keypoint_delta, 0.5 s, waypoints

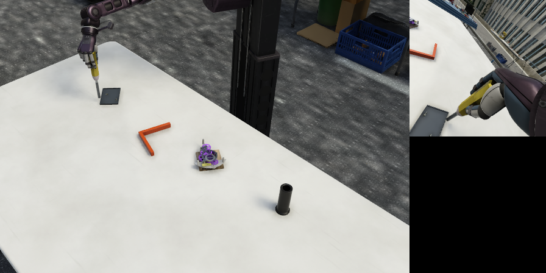R -437 978 1523, 6 99 -12, -17 -11 -98, 21, tips 12 13 104, 20 45 105, 5 47 105, -8 36 47, -18 35 42. Base. Camera 1164, 0 66 75, 100 -1 0

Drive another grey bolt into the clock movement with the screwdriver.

R547501502501499485507502515t500512498i499497500m500491495r500500500l500499501 B500500500
